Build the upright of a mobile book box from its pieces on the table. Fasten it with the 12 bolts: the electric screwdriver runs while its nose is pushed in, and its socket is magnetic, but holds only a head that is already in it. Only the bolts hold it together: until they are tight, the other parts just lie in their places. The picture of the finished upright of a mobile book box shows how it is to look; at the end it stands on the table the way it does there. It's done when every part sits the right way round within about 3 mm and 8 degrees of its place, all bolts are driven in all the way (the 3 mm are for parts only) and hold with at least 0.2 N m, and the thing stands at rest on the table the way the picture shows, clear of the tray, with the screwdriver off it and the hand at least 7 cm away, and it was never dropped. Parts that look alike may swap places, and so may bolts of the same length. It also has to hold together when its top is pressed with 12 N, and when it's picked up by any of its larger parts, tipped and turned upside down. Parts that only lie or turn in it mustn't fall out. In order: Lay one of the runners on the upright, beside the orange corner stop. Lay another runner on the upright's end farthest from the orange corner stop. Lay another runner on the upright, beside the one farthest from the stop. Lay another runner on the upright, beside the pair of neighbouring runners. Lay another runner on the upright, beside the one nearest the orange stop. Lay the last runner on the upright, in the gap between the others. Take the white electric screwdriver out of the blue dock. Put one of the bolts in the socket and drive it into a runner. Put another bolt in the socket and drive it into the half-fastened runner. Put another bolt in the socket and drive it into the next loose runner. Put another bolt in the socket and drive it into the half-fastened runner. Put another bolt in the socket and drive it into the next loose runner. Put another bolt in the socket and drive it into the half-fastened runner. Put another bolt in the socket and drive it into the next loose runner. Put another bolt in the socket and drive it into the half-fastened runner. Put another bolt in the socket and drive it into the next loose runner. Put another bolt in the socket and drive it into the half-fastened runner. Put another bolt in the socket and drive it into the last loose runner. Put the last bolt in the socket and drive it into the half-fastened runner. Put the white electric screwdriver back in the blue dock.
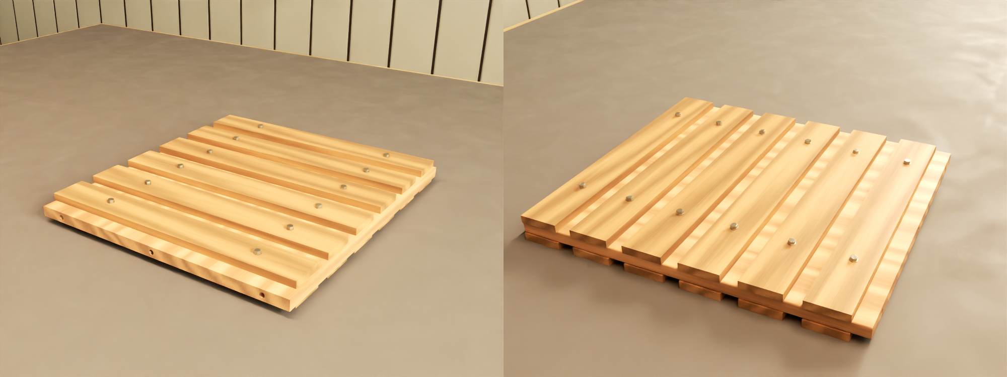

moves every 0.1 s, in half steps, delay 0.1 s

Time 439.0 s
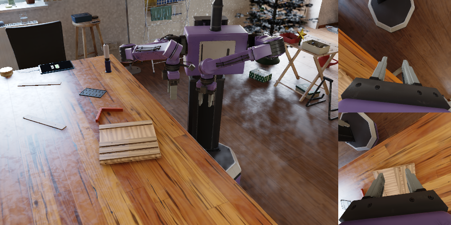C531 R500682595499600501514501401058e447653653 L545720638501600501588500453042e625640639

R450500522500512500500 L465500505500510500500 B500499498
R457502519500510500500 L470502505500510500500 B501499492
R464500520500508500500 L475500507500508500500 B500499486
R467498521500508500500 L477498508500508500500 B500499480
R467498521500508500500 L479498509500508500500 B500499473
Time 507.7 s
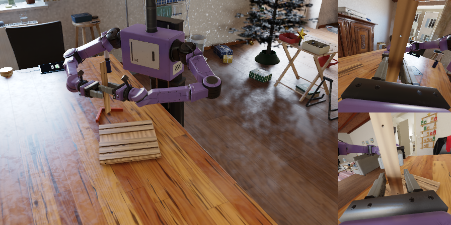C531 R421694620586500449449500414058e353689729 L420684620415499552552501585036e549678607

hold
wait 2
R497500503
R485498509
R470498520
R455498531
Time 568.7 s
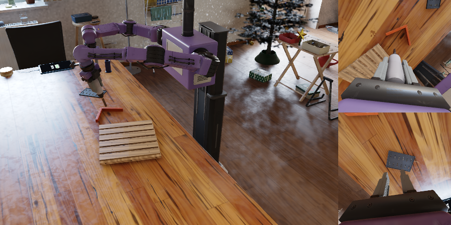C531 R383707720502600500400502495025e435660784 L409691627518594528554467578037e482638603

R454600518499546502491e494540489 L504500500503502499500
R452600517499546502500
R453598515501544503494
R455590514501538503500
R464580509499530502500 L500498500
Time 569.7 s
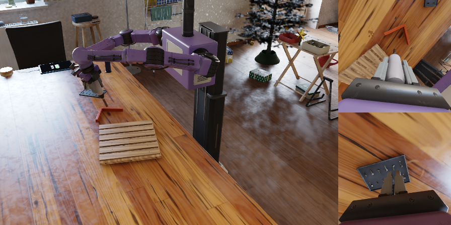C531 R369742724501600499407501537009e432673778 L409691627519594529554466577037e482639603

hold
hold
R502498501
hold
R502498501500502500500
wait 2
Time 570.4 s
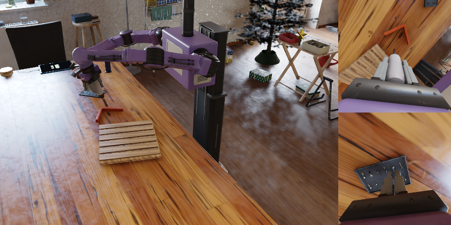C531 R369743724501600499407501538009e432673778 L409691627519594529554466577037e482639603

hold
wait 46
R500502500
R500504500500504500500
R501508498500506500500
R503512499
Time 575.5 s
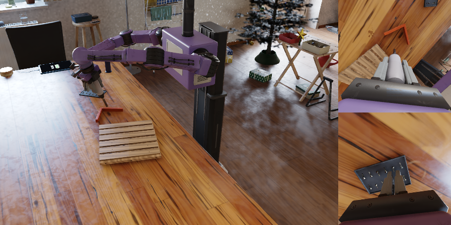C531 R369744724501600499408501540009e432673777 L409691627519594529554466577037e482639603

R503514497500504500500
R503514499
R502514501
R501514503
R500514500
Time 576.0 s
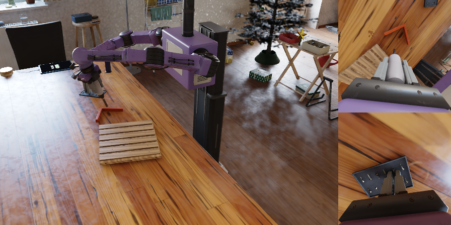C531 R370747724501600499409501541009e432675777 L409691627519594529554466577037e482639603

hold
R500500500
hold
hold
R502500501
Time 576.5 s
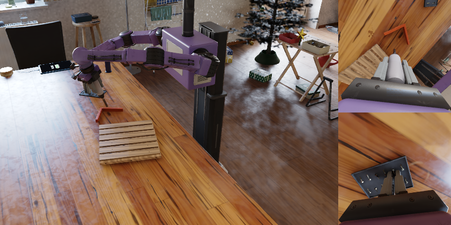C531 R370747724501600499409501541009e432674777 L409692627519594529554466577037e482639603

hold
hold
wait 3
R500500500500500500491
hold
hold
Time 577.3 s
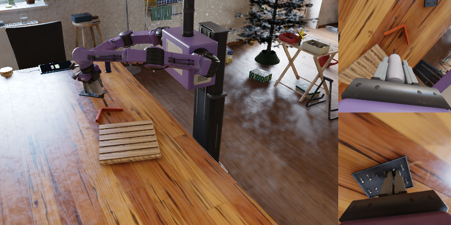C531 R370747724501600499409501541002e432674777 L409691627519594529554466577037e482639603

hold
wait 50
R503494499
R503480499
R509466489497500503500
R521456470489502506500
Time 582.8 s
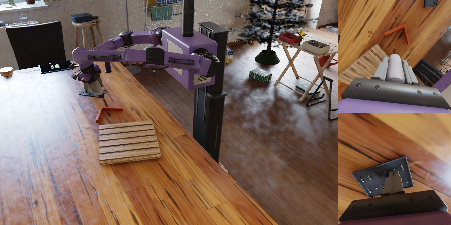C531 R370745724501600499409501541002e432673778 L409692627519594529554466577037e482639603

R536460444481504509500
R552476418472504514500
R560490402467504517500
R564494392464506520500
R562494392464506520500e518520518
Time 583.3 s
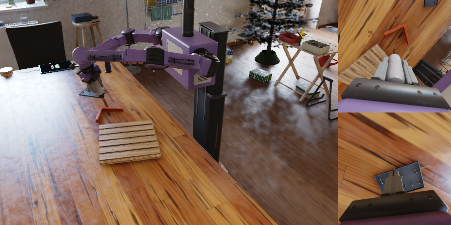C531 R379739709491598483410499544002e436674783 L409691627519594529554466577037e482639603

R559494390461506521500
R559496390461506521500
R559492388461506521500
R564488388461506521500
R564484388461506521500e502540484
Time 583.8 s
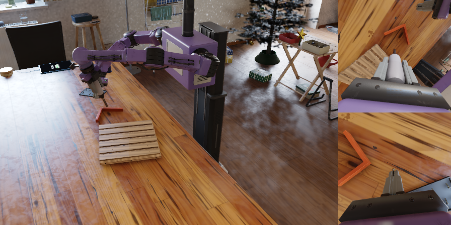C531 R393738682473585455413498549002e437679784 L409691627519594529554466577037e482639603

R565484391461506521500
R564486392463506521500
R563488394463506521500e504566460
R566490393463506521500
R566490398463506521500
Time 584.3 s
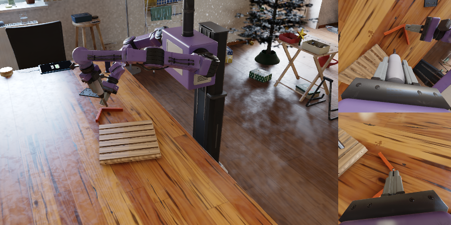C531 R405736661460567437415499553002e438691776 L409692627519594529554466577037e482639603

R566492404466506520500e526586444
R558488418469506517500
R542480435475504513500
R523474451483502510500
R508470466
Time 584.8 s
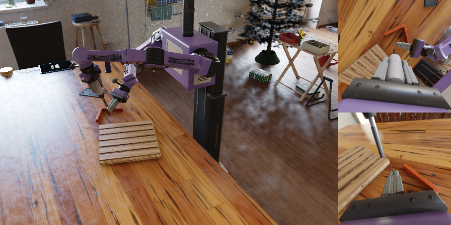C531 R417732642450545426417501556002e442705766 L409691627519594529554466577037e482639603

R502474479
R499482491
hold
R500496500
hold
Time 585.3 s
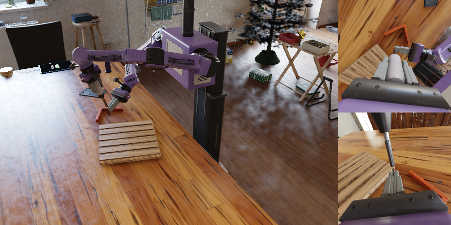C531 R418728638450543425417501556002e441705763 L409691627519594529554466577037e482639603

hold
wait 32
R499496497498502499500
R496494494
R496490494
R496486494
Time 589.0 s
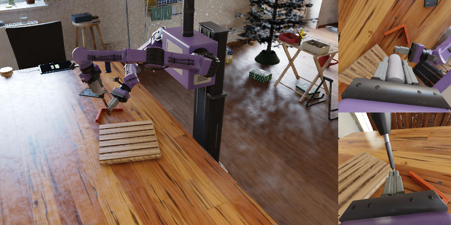C531 R417728637449543425418501557002e441706762 L409691627519594529554466577037e482639603

R497484497
R497482497
R497480497
R496480494
R498482495
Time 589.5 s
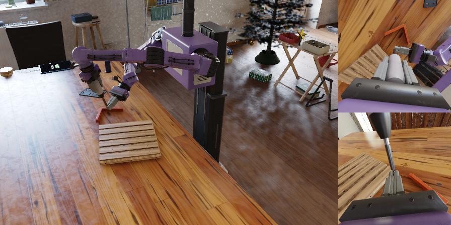C531 R416725637450544426418502557002e439704761 L409690627519594529554466577037e482639603

R499484497
R501488498 L503508503
R499492497 L503504503
hold
R497494497
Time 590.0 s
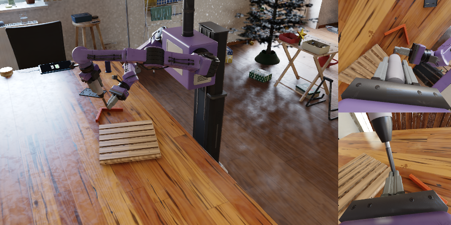C531 R416724637449544426418501557003e439704761 L409691627518594528554466577037e482639603

hold
R497494501
R499498502
R498502504
R501506503 L504506502
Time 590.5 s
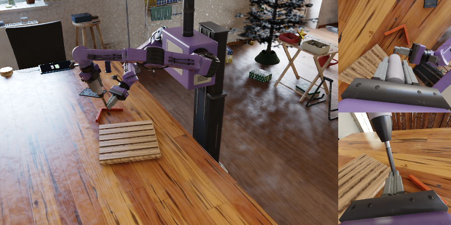C531 R416725637449543425418501557002e439704761 L409691627518594529554466577037e482639603

hold
R499504502
hold
R499500502
hold
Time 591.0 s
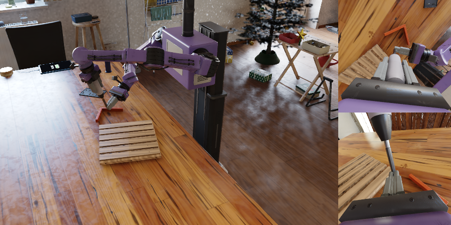C531 R416726637449543425417501556002e439704762 L409691627518594529554466577037e482639602

hold
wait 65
R500500500500500500514
R500500500500500500508
hold
hold
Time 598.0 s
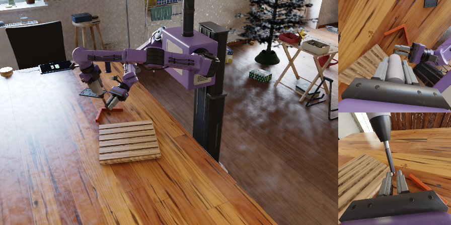C531 R416725637450543425417501556011e439704762 L409692627518594529554466577037e482639602

R502500501500500500497
hold
R504500506 L502492496
R510496517498502499500 L500480489498500499500
R510494532499506493500e511500526 L509472478496496500500
R504494547496514479503 L531476461493488501500
R491498559493524465500 L558490444492482503500
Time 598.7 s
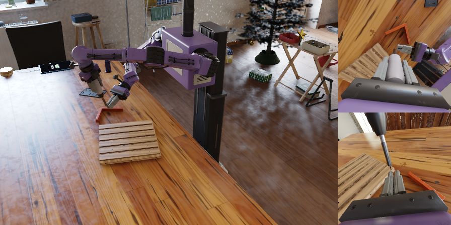C531 R417725642449544426419506559007e441704766 L410689624518595527552468579037e484636600

R475506565490534450500 L582500423490476502500
R463510569490540442500 L594506414488474502500
R455514572489544439500 L597508413488472502500
R454512574489544439500 L595510416488472504500
R454512574489546439500 L593510417486472503500
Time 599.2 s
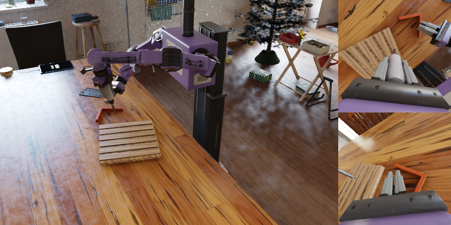C531 R410727657451560436449540576008e442699775 L429690606510597522536476590037e505630577

R455510572490548440500e494458534 L594508415486472503500
R457510571490550442500e489450532 L594506414487472501500
R459508572491552444500 L595506412487472501500
R462510571492554447500e493452527 L598508411487472501500
R459508572496556448500 L598510411486472503500
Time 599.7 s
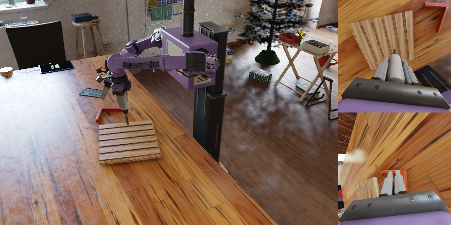C531 R399729674460576449508558581008e441690783 L452693585503599512515488598037e529631565

R456508575497558449500e491454516 L600512411486472503500
R456508575498560452500 L595514412488472504500
R453508576500562454500 L590512414488472502500
R455510577501564457500e495474507 L580514423488474502500
R455508577502566458500 L565520438489480500500
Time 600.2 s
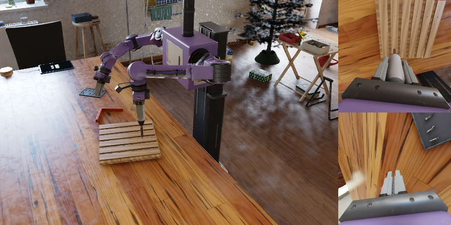C531 R389731690470589465562546563008e440682786 L471696567498600502495497600037e554640560

R455510577504566460500 L548528457491486501500
R454512578506566464500 L528530475
R453512578508568466500 L514528486498496499500
R456512575509570469500 L505516493
R457512573512570472500
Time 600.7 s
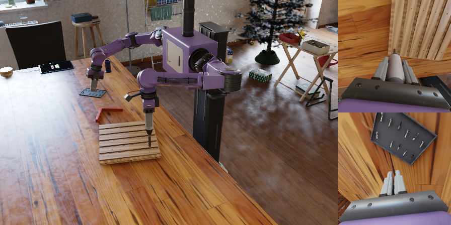C531 R380733705480596480593525527008e439680785 L476702562498600500490500599037e561647560

R459510572513570473500
R462508571514570476500
R463506567514568476500
R466512560514562478500
R471524549510550482500
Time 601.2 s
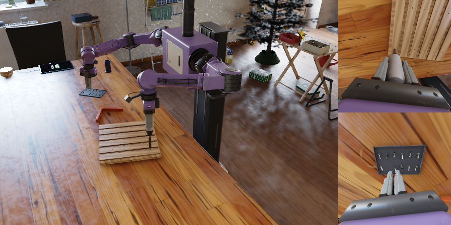C531 R371736720493600497597506478008e435679781 L476702562498600500490500599037e561647560

R481536535507536488500
R490540520
R496536509503508499500
R499522502500502500500
hold
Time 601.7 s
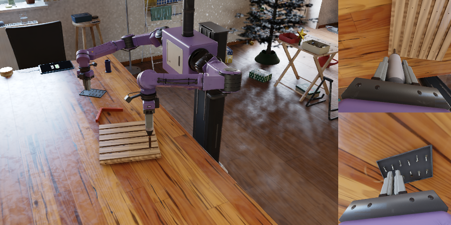C531 R368743725499600501593501462008e434681778 L476702562498600500490500599037e561647560

hold
hold
R501500503
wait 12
R500500500
hold
hold
hold
hold
hold
hold
hold
hold
hold
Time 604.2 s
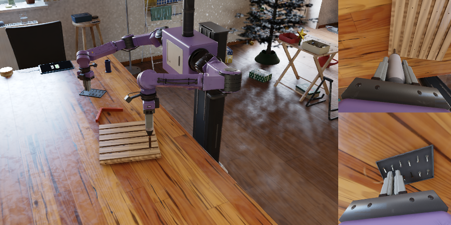C531 R368743725499600501593501462008e434681778 L476702562498600500490500599037e561647560

hold
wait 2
L497500501
L495504502
L493506501
L495508502
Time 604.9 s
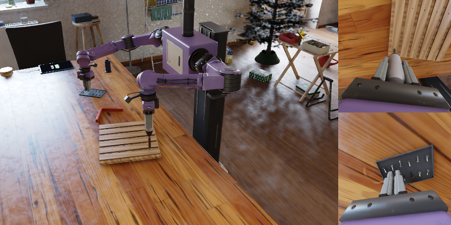C531 R368743725499600501593501462008e434681778 L475703562498600500490500599037e560646560

L497508501
L499508502
hold
L501502503
hold
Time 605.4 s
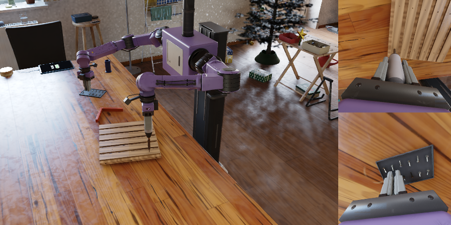C531 R368743725499600501593501462008e434681778 L475705563498600500490500599037e559646560

hold
L500498500
hold
L500498500
L500498500
hold
L500500500
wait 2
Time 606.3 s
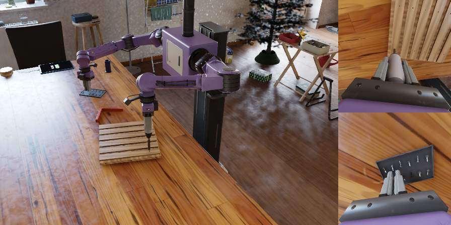C531 R368743725499600501593501462008e434681778 L475705563498600500490500599037e559647560

hold
L502498501
hold
L502500501
hold
L500500500
L500502500
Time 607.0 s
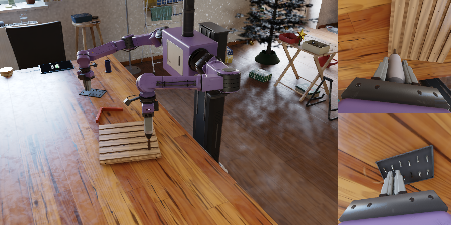C531 R368743725499600501593501462008e434681778 L475706563498600500490500599037e559647560

L500506500
L500510500
L500512500
hold
L500498500
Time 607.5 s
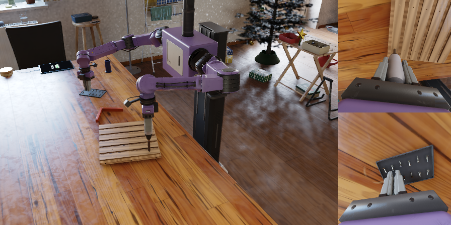C531 R369743725499600501593501462008e434681778 L475707563498600500489500599037e559647559

hold
hold
hold
hold
hold
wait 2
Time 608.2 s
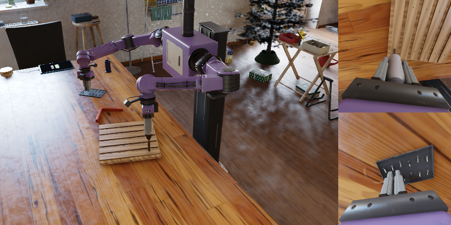C531 R368743725499600501593501462008e434681778 L475707563498600500490500599037e559647559

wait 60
R500506506 L500502500
R500512511 L501506498
R500514511 L500510500
R502514505 L500512500
R502512501
R501512498 L501510498
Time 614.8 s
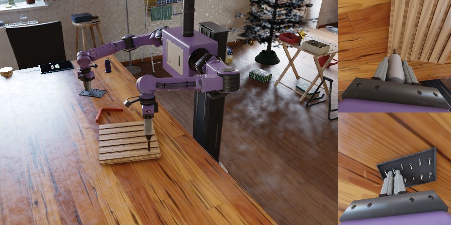C531 R369746727499600501593501462008e435682778 L475708563498600500490500599037e559647559

hold
hold
L501508498
R500500500500500500492
L500508500
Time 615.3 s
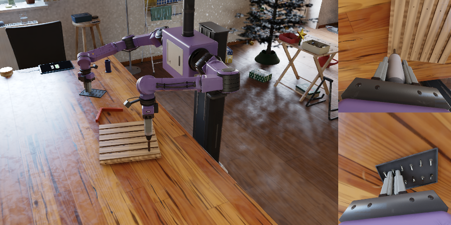C531 R369747727499600501593501462008e435682778 L475708563498600500490500599037e559647559

hold
hold
L500508500
hold
hold
